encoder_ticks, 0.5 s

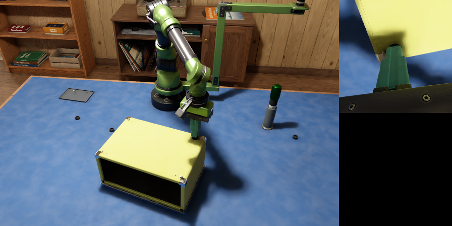R joints 9 26 37 92 -39 80 -152, 411 147 175, 0 0 -100, -31 -95 0, 0. Camera 1140 166 814, -78 -11 -61, -13 99 -1
2146,2341,2474,3097,1605,2957,319,0

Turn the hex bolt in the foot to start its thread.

2143,2344,2470,3102,1607,2947,321,0
